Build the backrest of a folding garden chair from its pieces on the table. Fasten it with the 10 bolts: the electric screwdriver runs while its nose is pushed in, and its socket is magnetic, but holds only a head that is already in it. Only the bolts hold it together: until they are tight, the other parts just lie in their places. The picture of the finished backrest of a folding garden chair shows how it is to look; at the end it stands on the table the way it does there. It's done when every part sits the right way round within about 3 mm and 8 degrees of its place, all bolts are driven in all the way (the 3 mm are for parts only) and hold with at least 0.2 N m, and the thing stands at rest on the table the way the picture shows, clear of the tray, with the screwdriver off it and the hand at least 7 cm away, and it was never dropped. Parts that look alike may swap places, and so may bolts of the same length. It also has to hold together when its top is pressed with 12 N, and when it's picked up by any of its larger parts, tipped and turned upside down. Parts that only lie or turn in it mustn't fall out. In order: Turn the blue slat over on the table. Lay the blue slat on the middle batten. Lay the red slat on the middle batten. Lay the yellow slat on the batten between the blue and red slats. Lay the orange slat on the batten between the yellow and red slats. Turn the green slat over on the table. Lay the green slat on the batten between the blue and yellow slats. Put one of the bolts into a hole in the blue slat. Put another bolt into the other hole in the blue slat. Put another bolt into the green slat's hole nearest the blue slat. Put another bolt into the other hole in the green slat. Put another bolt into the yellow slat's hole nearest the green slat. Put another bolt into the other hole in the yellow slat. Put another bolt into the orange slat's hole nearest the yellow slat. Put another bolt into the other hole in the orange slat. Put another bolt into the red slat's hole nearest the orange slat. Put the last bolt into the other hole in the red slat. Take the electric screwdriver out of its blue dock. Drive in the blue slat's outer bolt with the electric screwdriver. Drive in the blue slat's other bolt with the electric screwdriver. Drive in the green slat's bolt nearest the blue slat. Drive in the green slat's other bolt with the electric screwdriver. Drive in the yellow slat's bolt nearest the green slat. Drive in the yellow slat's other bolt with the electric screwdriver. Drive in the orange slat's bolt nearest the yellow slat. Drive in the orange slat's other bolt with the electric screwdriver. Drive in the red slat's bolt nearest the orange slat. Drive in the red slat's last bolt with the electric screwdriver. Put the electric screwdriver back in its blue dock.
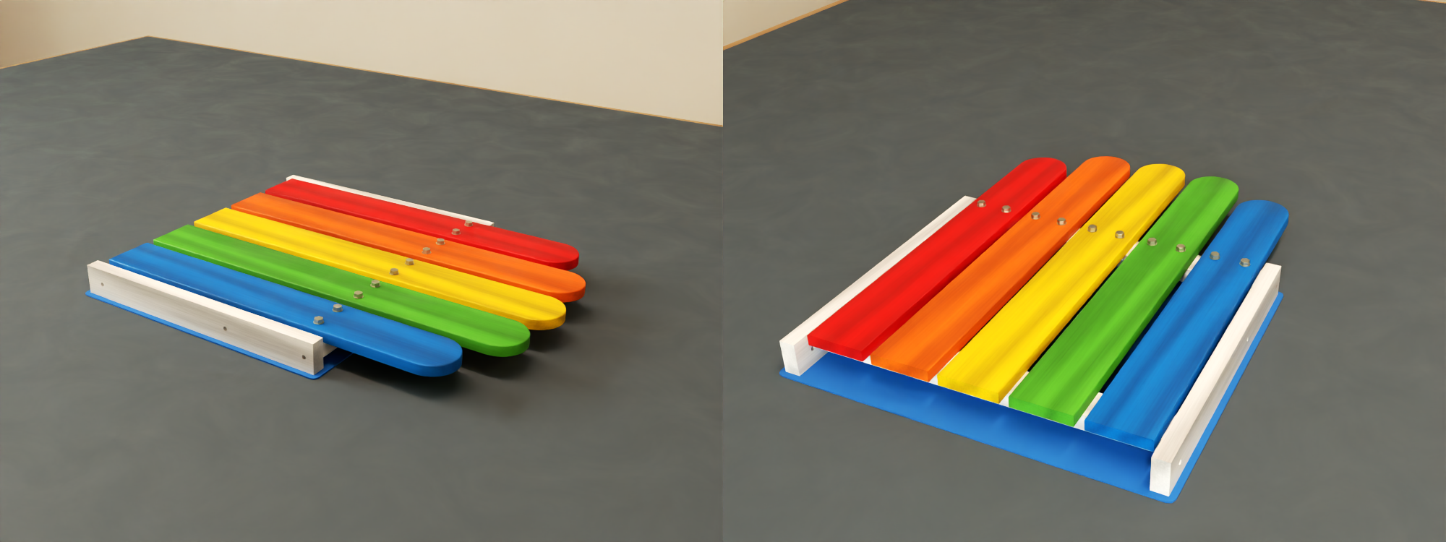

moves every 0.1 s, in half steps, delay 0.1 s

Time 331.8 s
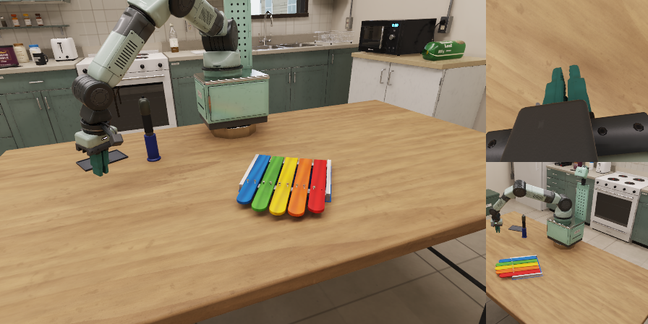C526 R391592435481597511550500587008e450481467

R479500532502536504500
R479498532502536504500
R486498523502524502500
hold
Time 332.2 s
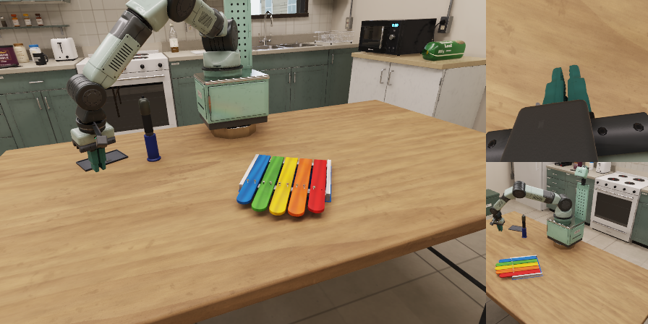C526 R386592442482597518571500571008e450483466

hold
hold
hold
R495500510502510500500
R488500525502526502500
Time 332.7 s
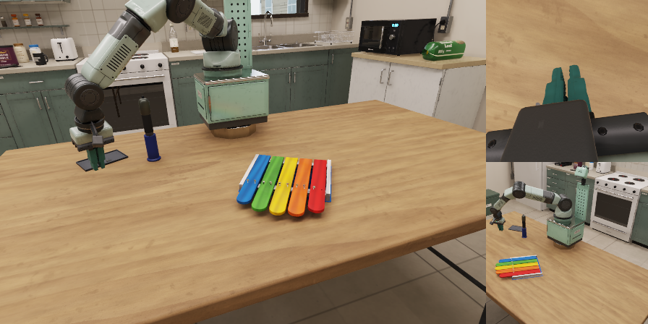C526 R385592444483597520576500565008e449483466

R483500534502534504500
R483500534504536502500
R483500534504536502500
R485498533504536502500
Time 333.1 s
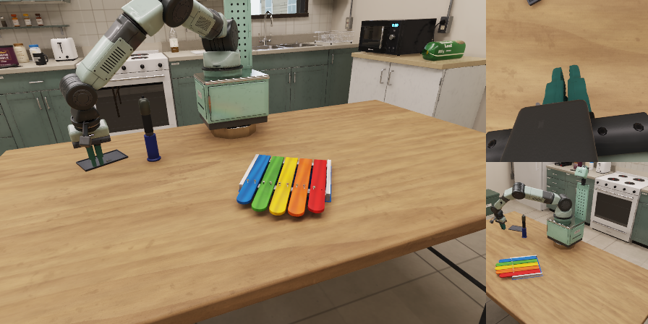C526 R382592451487596526589500545008e447486466

R487498533504536502500
R489502535504536502500
R489502537504536502500
R487500539504536502500
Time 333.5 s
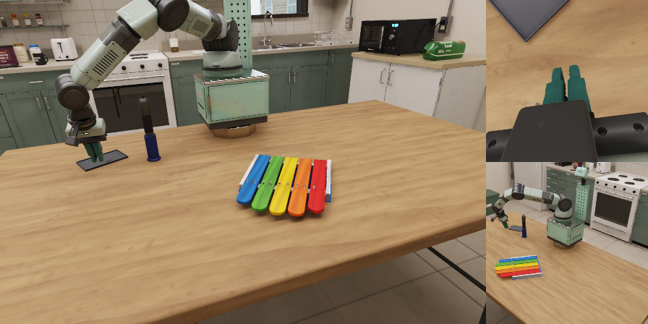C526 R379592458494595531598500518008e444488466

R489498539504536500500
R489498539504536500500
R489500539504536500500
R491504537504536500500
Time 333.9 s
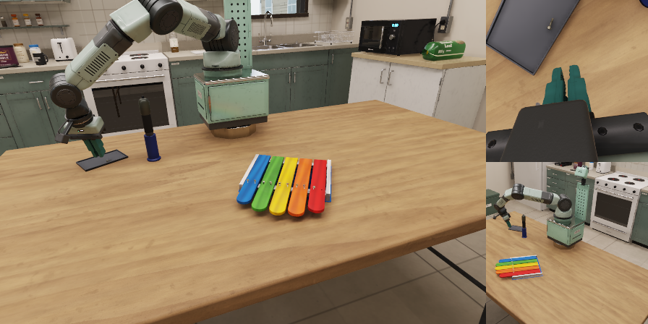C526 R377592467503594535600500491008e439490468

R493510537504536500500
R495516537506536499500
R493520537506534497500
R493520537504534498500
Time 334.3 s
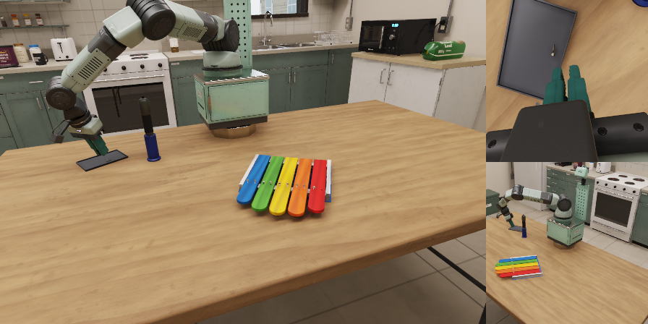C526 R375595475514592536593500464008e433494470

R495518537502534498500
R495516533502530500500
R496512524502522500500
R497506516502514498500
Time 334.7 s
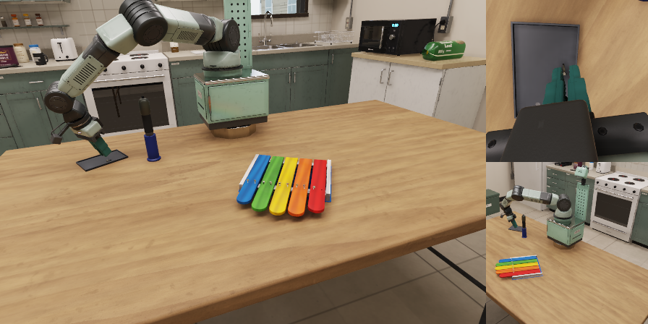C526 R374598482522592533583500444008e427497472

R499504510
R500502504500502500500
hold
hold
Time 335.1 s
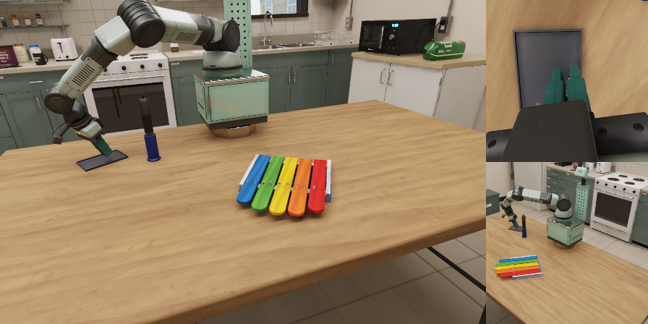C526 R374599483524591533581500442008e426497473

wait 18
R500502500504500498500
R500504502509500493500
R503506506517500488503
R505510508523500486503
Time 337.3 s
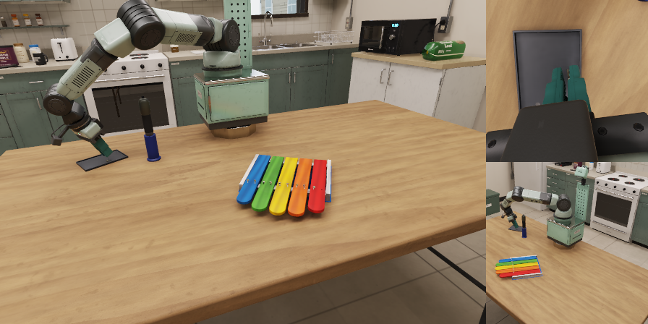C526 R375599484528588539581500442008e425502473

R505512508523500484503
R505510506519500486497
R502510504513500489500
R500510504507500493500
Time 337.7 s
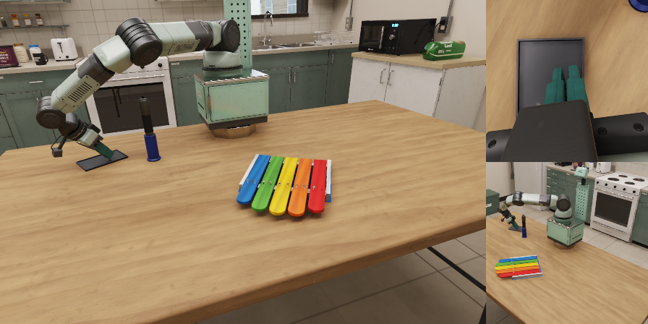C526 R375601485536579550581501442007e420513475

R498510502
R500508500
R500506500500500500500
hold
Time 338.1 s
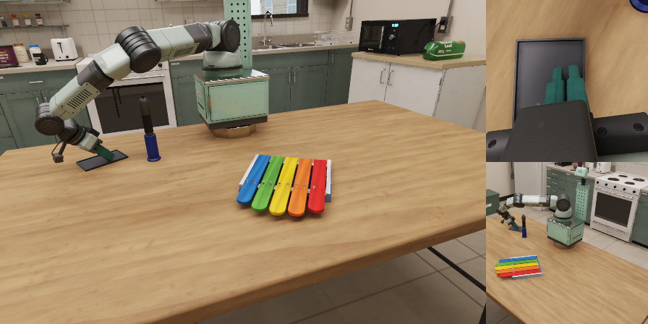C526 R375603485537577552581500442007e419516476

hold
R500500500500500500493
hold
hold
hold
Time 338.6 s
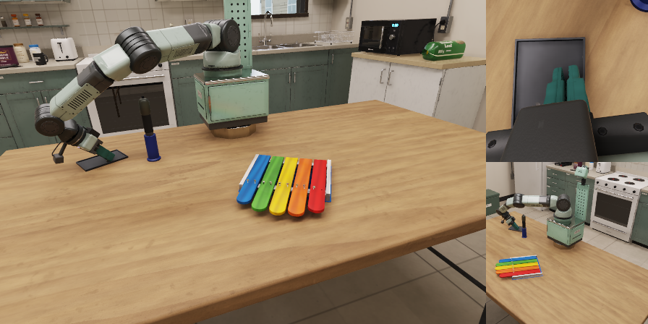C526 R375604485537577552581500442002e419516476

hold
R502498502500494500500
R505496506500488500500
R505494512500480500500
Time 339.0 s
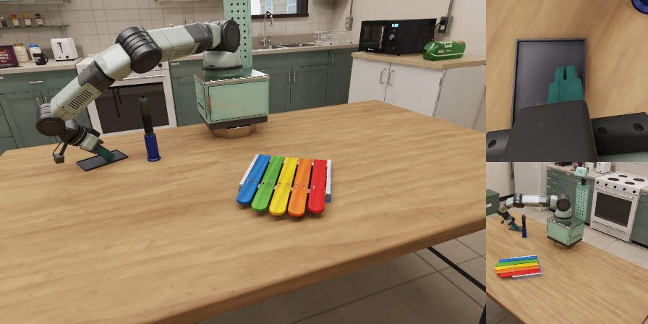C526 R376603486535577554584500445002e421515475

R503496516500472500500
R503498514500472500500
R503500514500474500500
R501504510500484500500
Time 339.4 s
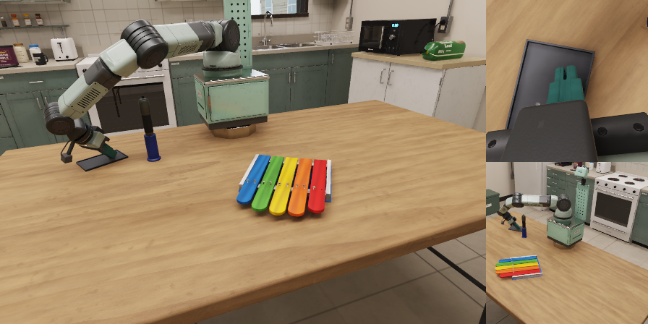C526 R376603489524577560593500463002e428511470

R500504504502492500500
R500504502
R500502500500500500514
R500502500498500500510
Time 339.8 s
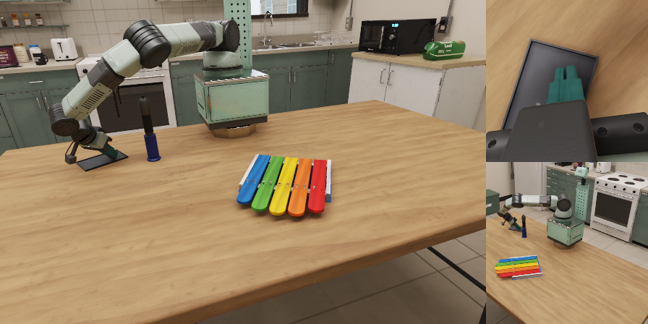C526 R376603490521576561594500467002e429511470

R500500500
hold
hold
R500496500
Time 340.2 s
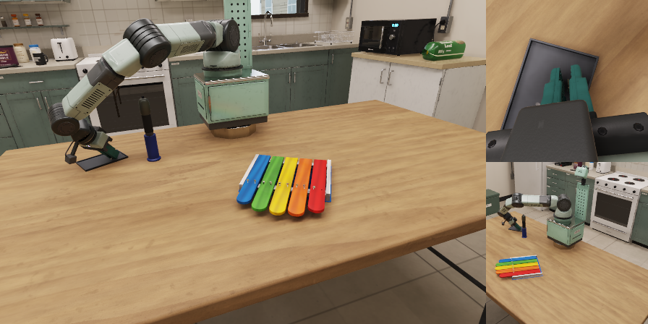C526 R376603490521577560594500467012e429511470

R500492498498502502500
R498488496492500503500
R498488496486500505500
R497488494483500508500
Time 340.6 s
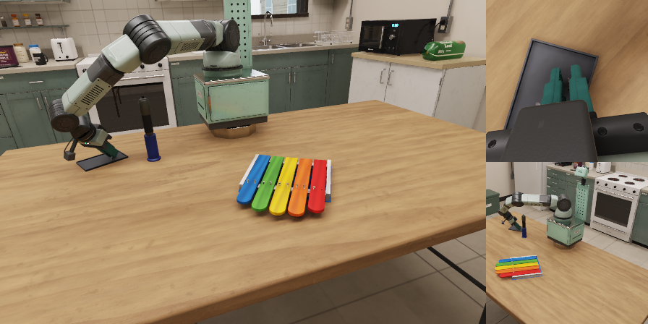C526 R376601489520580556594500466012e429506470

R499488492479500508500
R499490494477500508500
R497492494479500508500
R498494496486500505500
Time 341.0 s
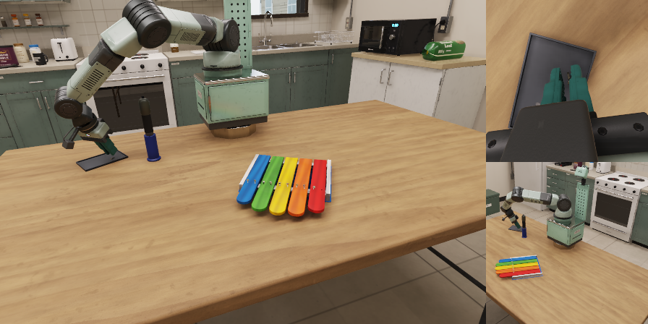C526 R376599488515590542594501466012e431496470

R498496498492500503500
R498498498496500500500
hold
hold
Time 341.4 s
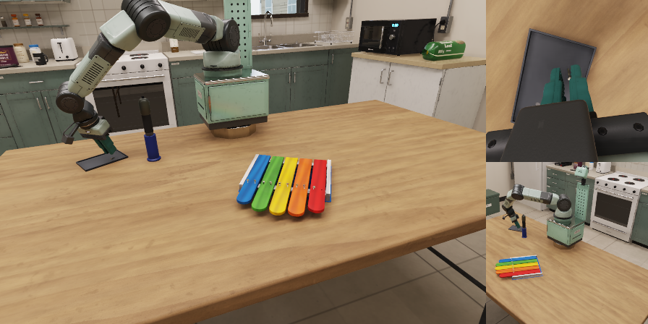C526 R375599487514591539594500466012e431493471

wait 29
R500500500504500500500
R500500500512500495500
R500502500521500492500
R500504500529500491500
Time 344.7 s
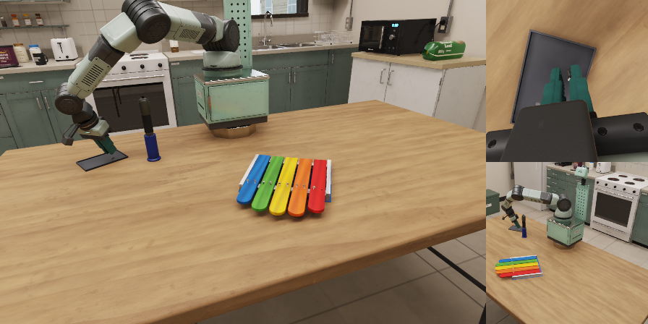C526 R375599487516588544594500466012e430499470

R502504500533500489500
R500504500533502487500
R500506500533502487500
R500508500531500489500
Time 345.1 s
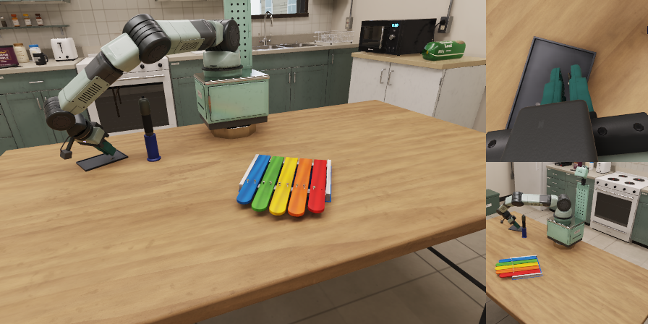C526 R376600487523573564594500466012e427515471

R500508500527500490500
R500508500519500492500
R500508500512500495500
R500508500506500497500
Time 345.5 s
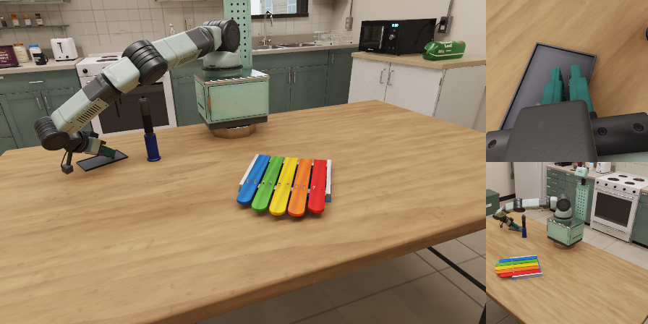C526 R376601487527559576594500466012e422527475

R500508500
hold
hold
R500500500
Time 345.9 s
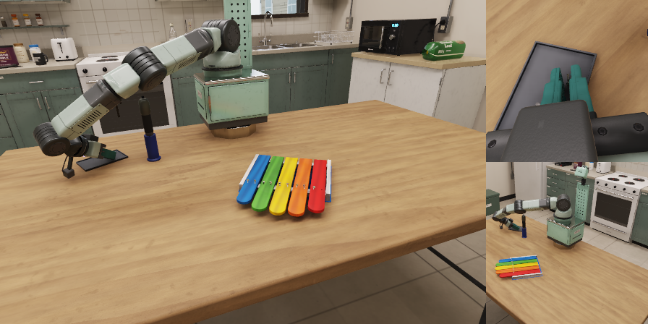C526 R376602487528557577594500466012e421529476

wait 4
R500502500
R500504500
R500504502
hold
R500502500
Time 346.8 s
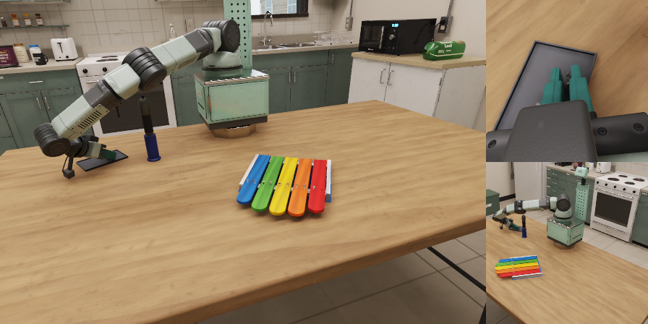C526 R376603487528557577594500466012e421529476

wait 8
R500502500500500500488
hold
hold
hold
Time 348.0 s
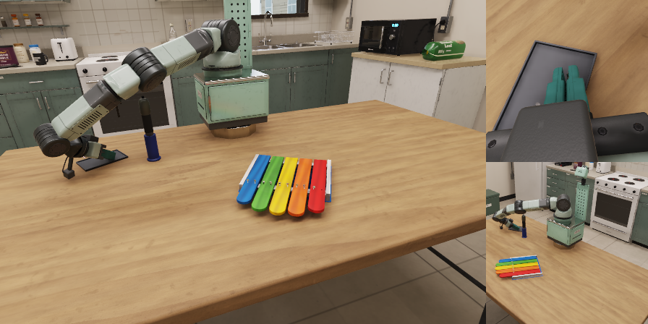C526 R376603487528557577594500466006e421529477

R500498500
R502490500
R506480495498494502500
R511474489496488502500
R517472482494480503500
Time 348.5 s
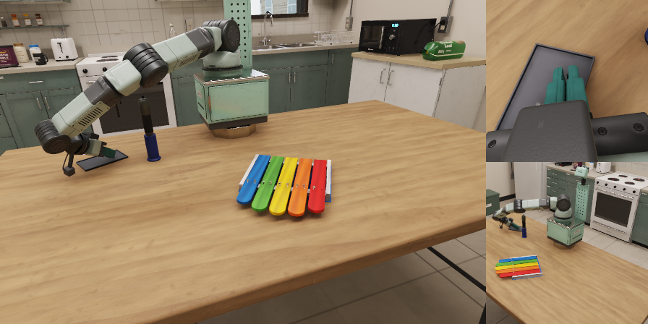C526 R377599486522559578596500472006e426524473

R520470478494472501500
R526472474492468501500
R530476471492466501500
R533482469492464501500
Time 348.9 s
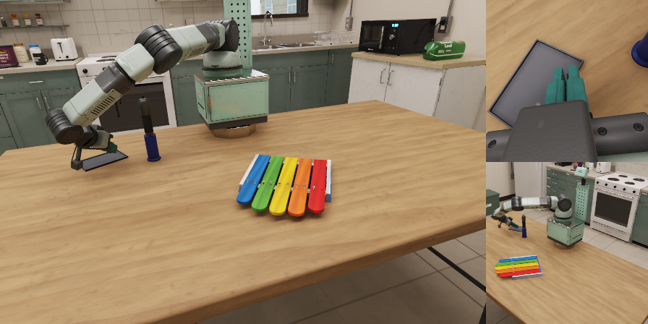C526 R382593481505563577600500493006e442512464

R531488469492464501500
R531492469490464499500
R529496469490464499500
R528498473492466499500
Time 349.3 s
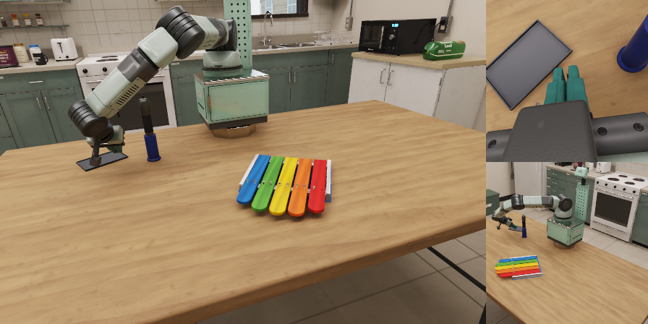C526 R389592474485569571598500521006e458503460

R532500473492466497500
R534500473492466497500
R536500471492464497500
R536502473492464497500
